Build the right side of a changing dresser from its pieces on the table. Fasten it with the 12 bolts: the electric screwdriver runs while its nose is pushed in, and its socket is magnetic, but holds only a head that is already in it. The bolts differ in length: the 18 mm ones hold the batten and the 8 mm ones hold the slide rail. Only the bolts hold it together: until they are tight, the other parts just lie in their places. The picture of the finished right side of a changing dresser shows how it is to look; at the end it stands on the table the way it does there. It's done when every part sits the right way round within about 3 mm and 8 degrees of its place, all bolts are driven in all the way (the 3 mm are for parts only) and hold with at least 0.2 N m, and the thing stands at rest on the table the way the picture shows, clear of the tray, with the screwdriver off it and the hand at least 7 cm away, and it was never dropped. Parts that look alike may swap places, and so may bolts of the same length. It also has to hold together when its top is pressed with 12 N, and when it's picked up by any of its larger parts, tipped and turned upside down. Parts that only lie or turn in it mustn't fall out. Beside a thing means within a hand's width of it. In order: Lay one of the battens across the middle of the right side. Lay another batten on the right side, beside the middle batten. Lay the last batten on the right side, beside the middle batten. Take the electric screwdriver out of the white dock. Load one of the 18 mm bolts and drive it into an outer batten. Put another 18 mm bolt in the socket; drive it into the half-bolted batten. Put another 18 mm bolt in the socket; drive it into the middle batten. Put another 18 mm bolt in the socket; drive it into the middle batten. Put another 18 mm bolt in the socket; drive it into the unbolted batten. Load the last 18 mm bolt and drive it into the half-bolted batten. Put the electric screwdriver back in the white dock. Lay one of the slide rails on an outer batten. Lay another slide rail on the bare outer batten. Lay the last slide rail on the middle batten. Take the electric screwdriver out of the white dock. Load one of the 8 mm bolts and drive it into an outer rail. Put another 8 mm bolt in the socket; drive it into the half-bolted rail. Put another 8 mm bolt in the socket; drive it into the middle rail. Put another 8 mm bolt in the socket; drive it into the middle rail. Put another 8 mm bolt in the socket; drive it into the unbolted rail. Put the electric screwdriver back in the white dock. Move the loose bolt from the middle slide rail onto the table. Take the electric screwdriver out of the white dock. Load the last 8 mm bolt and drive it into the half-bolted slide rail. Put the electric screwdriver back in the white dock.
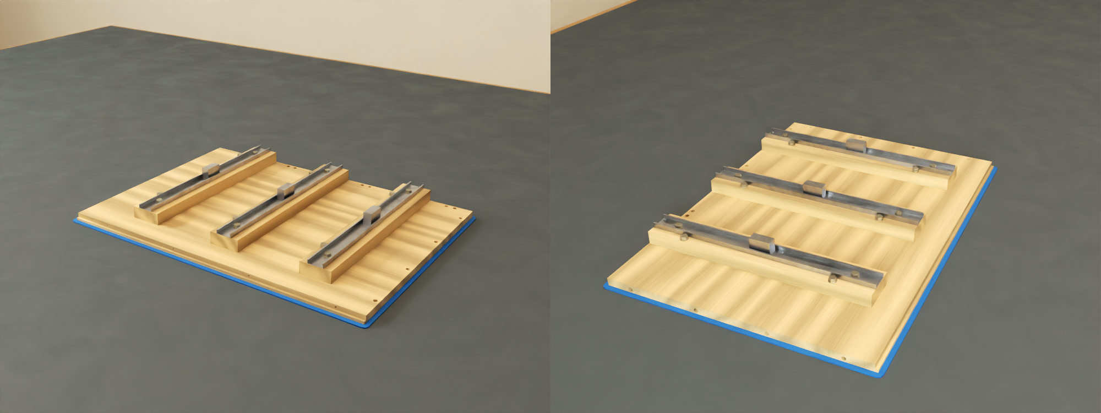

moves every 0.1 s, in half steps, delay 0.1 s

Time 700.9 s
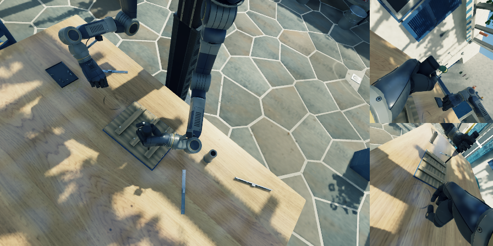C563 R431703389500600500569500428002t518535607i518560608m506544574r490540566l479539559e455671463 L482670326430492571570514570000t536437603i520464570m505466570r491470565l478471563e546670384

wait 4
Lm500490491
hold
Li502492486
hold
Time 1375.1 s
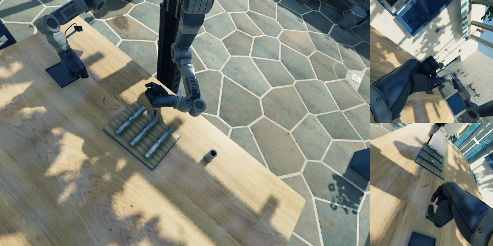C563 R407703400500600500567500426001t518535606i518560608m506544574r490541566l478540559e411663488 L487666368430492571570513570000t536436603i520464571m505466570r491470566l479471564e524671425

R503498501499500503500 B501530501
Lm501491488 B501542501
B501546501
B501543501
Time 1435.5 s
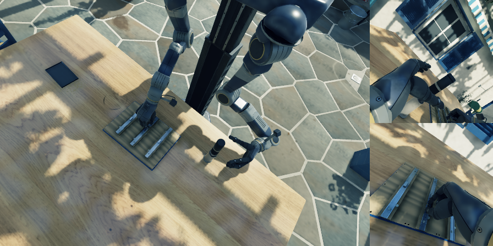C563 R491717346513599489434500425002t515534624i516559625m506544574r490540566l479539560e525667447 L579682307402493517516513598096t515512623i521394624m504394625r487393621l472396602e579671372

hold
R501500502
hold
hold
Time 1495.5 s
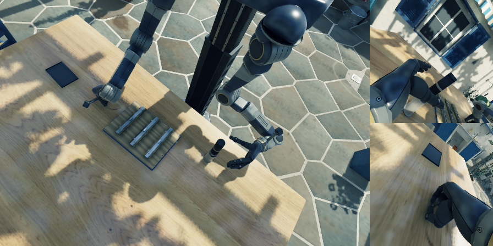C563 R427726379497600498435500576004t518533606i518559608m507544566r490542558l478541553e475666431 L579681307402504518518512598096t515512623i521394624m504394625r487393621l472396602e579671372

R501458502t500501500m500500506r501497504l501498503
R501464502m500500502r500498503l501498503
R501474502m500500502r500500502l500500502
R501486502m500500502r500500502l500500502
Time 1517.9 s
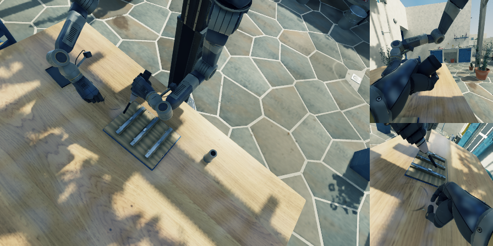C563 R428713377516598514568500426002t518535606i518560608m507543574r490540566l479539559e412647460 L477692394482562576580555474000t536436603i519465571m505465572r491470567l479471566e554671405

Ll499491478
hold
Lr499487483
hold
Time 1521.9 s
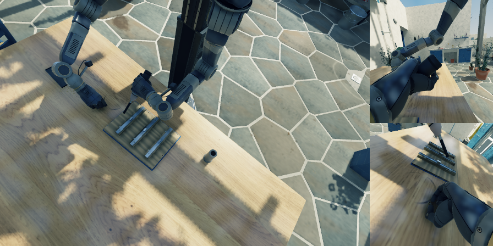C563 R427728377514598515575499434002t518535606i518559607m507543574r490540566l479539559e416650452 L477692394482562576580555474000t536436602i519465571m505465572r491470568l479471566e554671405

Rt499501500i500498500m500500499r500500499
Rt500504499i501496499m500500497r500500497l500501498
Rt500505498i501495498l501500497
Rt500504499m500500497r500500497l501501497
R503504503t500501500i500499500m500500497r500500497l501501497
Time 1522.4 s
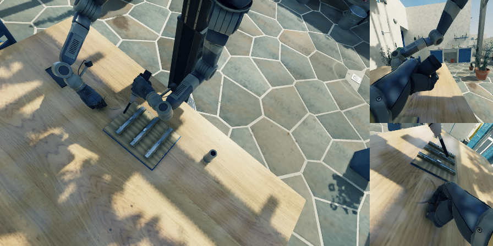C563 R427728377514598515575500434000t518538604i519556606m507543572r490540564l479539558e416650452 L477692394482562576580555474000t536436602i519465571m505465572r491470568l479471566e554671404

Rt499499501i499502501m500500497r500500497
Rt499498502m500500497r500500497l500500498
Ri499503502r500501498l500500499
Rt499497502r500501500
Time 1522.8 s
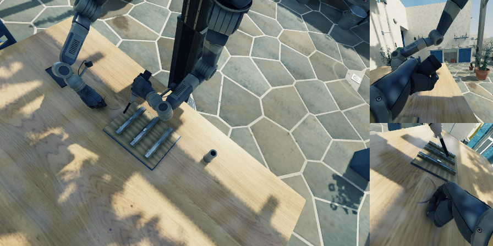C563 R427728377514598515575500434000t518539604i519555605m507544569r490540561l479540555e416650452 L477692394482562576580555474000t536436602i519465571m505465572r491470568l479471566e554671404

Rm500500501r500501502l500500501
Rt500498502i500501502m500500502l500500502
R504502505
R505504507i500500501
R508504510t500500501
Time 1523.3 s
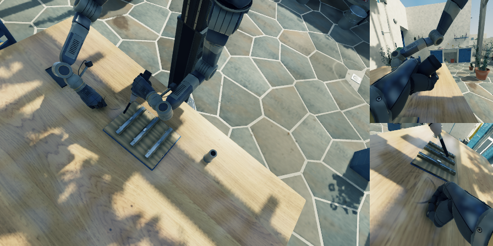C563 R427728377514598515575499434000t518539604i519555606m507543569r490541562l479540556e416650452 L477692394482562577580555474000t536436602i519465571m505465572r491470568l479471566e554671404

R509504512
R508504510
R508504510
Re496496499
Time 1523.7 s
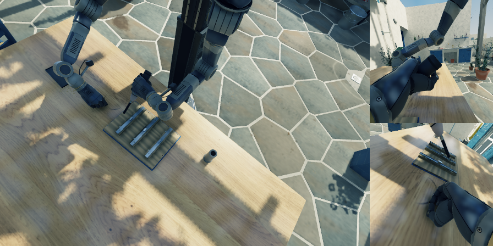C563 R428728378514598515575499434000t518539604i519555606m507543569r490541562l479540556e417650454 L477692394482562576580555474000t536436602i519465571m505465572r491470568l479471566e554671405

hold
Li502489485l500490478
hold
hold
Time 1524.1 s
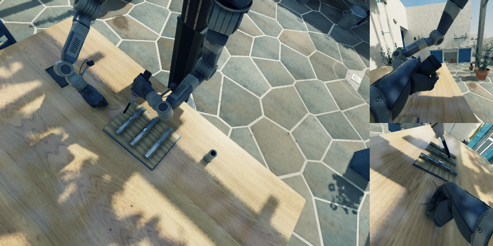C563 R428728379514598515575499434000t518540604i519555606m507543569r490541562l479540556e416650454 L477692394482562576580555474000t536436602i520465571m505465572r491470568l480471566e554671405

hold
Ll499491478
R503502503t500501500i500498500m500500499r500500499l500500499
R503498503t500503499i500496499m500500497r500500497l500501498
R501494504 Lr498488482
R501488504m500500497r500500497l500501498
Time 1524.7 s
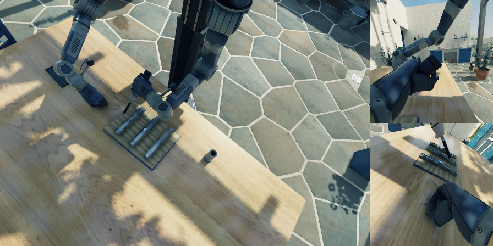C563 R429728379514598516575500434000t518540604i519554606m507544567r490541560l478541554e416650454 L477692394482562576580555474000t536436602i520465571m505465572r491470568l479471566e554671404

R503482501t501504499i501496499m500500497l500501498
R503480501i501496498m500501498r499501498 Lr499488482
R503484501t501505498m500501498l500500498
R503492501i501495498r500501498
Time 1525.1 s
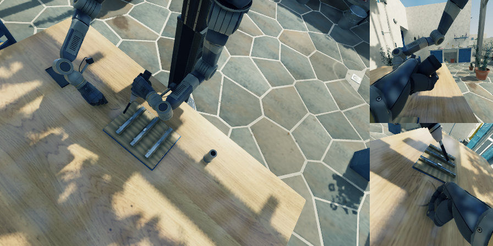C563 R429724379514598515575500434000t518540605i519553607m507544564r490542557l478542552e415649456 L477692394482562576580555474000t536436602i520465571m505465572r491470568l479471566e554671405

Rr500501499l500500499
Rr500501499
Lm501492478
Li501489484l499491478
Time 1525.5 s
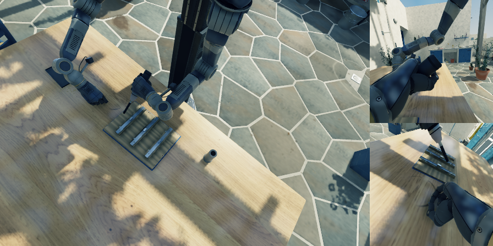C563 R429724379514598515575500434000t518540605i520553608m507545563r490543556l478542551e415649456 L477692394482562577580555474000t536436602i520465571m505465572r491470568l479471566e554671405

hold
Rt500506498i500495497
hold
R501496502
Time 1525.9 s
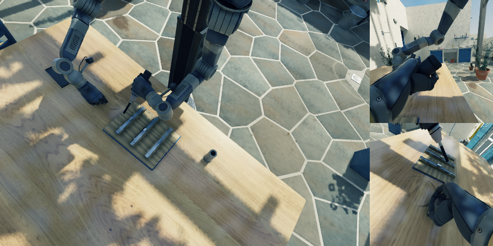C563 R429724379514598515575500434000t517541606i519553608m507545563r490543556l478542551e415649456 L477692394482562576580555474000t536436602i519465571m506465572r491470567l479471566e554671405

R502488499500504500500t501506497 L501492508496502501500
R503476497502510499500 L500488519492504503500
R516464498502514499500 L498494537484508504500
R532458501499514498500 L498506554480512503500m500492478
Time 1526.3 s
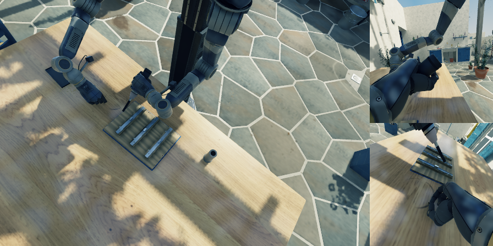C563 R429720378515598516572500430000t517541606i519553608m507545563r490543556l478542551e415649458 L477691397483564575578555471000t536436602i519465571m506465572r491470567l479471566e554671405

R549482506499510498500 L498526565477514506500
R557514509501504497500e515514512 L497546567475516507500
R545538507 L497560563475516507500r500488482
R527550503501500497500i501494496 L500568558475514507500
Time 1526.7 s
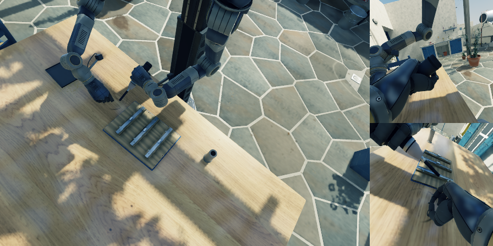C563 R439719380518597515567499426000t517541606i519553608m507545563r490543556l478542551e417651463 L476699411489576564572551453000t536436602i519465571m505465572r491470567l479471566e557669410

R513544502 L499572549477514506500
R505526502 L498572541479512506500
R503514501 L497566527482508504500r499488482
R502506499 L497558516489506504500
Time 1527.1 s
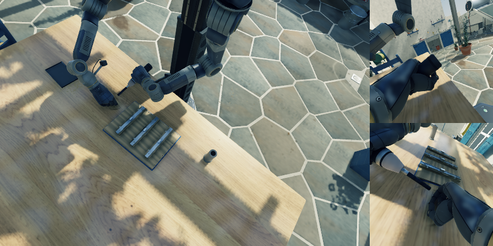C563 R442727380519597515567499426000t517541606i519553608m507545563r490543556l478542551e420654461 L475714420491584554565546439000t536436602i519465571m505465572r491470567l479471566e559669410

R503504501 L498548505492504503500
Rt501505497 L497536497
Ri501495497 L496524495
L499516496i502489485
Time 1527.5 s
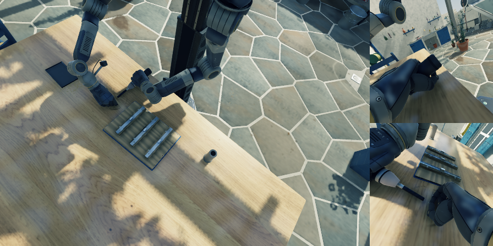C563 R442727380519597515567498426000t517541605i519553607m507545563r490543556l478542551e420654461 L474727421492586550562544435000t536436602i519465571m505465572r491470567l479471566e558670405

L499508498
L499504498
L500502500
hold
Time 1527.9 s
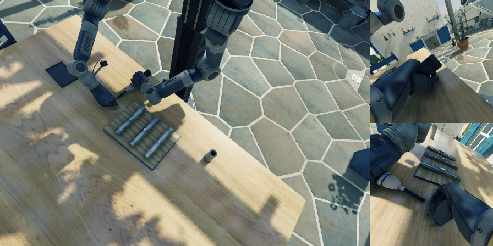C563 R442728380519597515567498426000t517541605i519553607m507545563r490543556l478542551e420654461 L474729421491587549562543434000t536436602i520465571m505465572r491470567l479471566e557670404

hold
hold
Lr498488482
hold
hold
L502500499
hold
hold
hold
Lr499488482
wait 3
L499498498
L496498495
L495496493
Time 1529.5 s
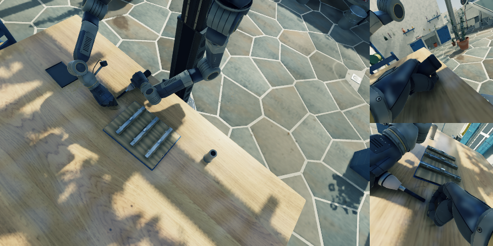C563 R442728380519597515567498426000t517541605i519553607m507545563r490543556l478542551e420654461 L473729421491587548562543434000t536436602i520465571m505465572r491470567l479471566e557670404

L495496493
L494496494
L494498494
L496498495
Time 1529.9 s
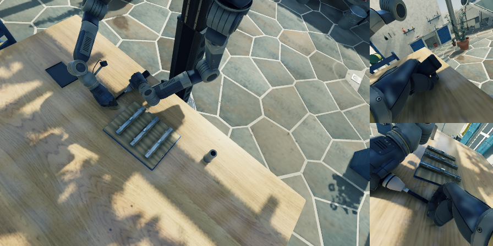C563 R442728380519597515567498426000t517541605i519553607m507545563r490543556l478542551e420654461 L472729419491587549562543435000t536436602i520465571m505465572r491470567l479471566e556671402

L496498495
L496498495
Ri501494497 L495498491r499487482
Rt502505498 L492496490i501489484
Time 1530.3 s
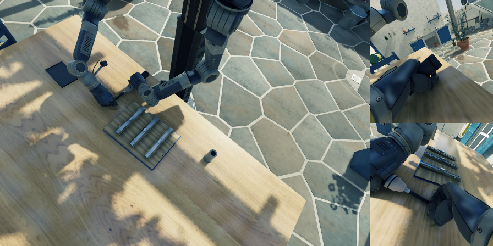C563 R442728380519597515567498426000t517541605i519553607m507545563r490543556l478542551e420654461 L471728418491587549562543435000t536436602i520465571m505465572r491470567l479471566e555671400

L492496490
R503502503
R504500505i501495497 L495496491
R506502504t501504498
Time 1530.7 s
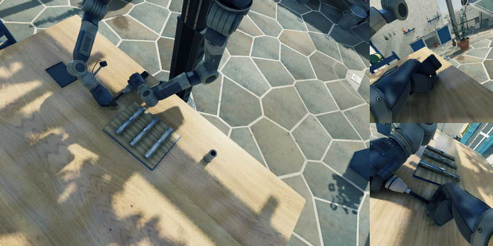C563 R441727379519597515567498426000t517540606i519553608m507545563r490543556l478542551e420654461 L470728418491587549562543435000t536436602i519465571m506465572r491470567l479471566e555671399

R508500504t501503499i501496498m500500501r500500501l501500501 L497496492l500490478
R508502505m500500502r500499502l501499502
R506500506 L499494492m500492479
Rm500500502r500499502
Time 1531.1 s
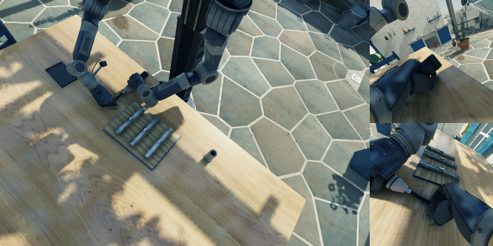C563 R441727379519597515567498426000t517541606i519553608m507544565r490542558l478541552e420654461 L470728417492586550562543435000t536436602i519465571m506465572r491470567l480471566e555671399

Rl500500501 Ll499490478
Rm500500502 L499496496
L501496497
R506500504 L502496499r499487483
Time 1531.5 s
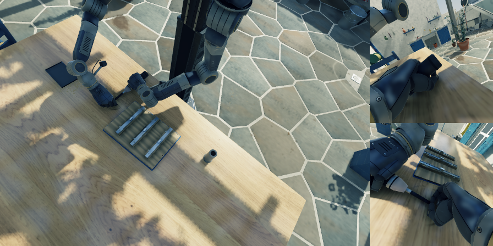C563 R441727379519597515567499426000t517541606i519553608m507544567r490542559l478541553e420654461 L470728418492586550562543435000t536436602i519465571m505465572r491470567l480471566e554671399

L503496501
L503496501
Ri500497498
Rt500501500i500499499
Rt500499500i500501500 Li502489485
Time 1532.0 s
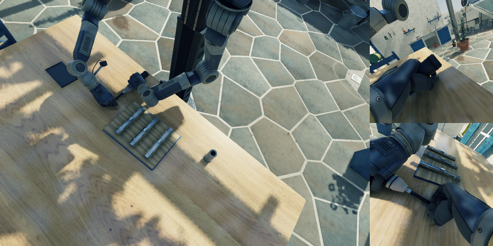C563 R442727380519597515567499426000t517541606i519553608m507544567r490542559l478541554e420654461 L471728418492586550562544435000t536436602i519465571m505465572r491470567l480471566e555671400

Rt500498500i500502500
Rt500496500i500503500
Rt500495500i500504500
Ll498490479
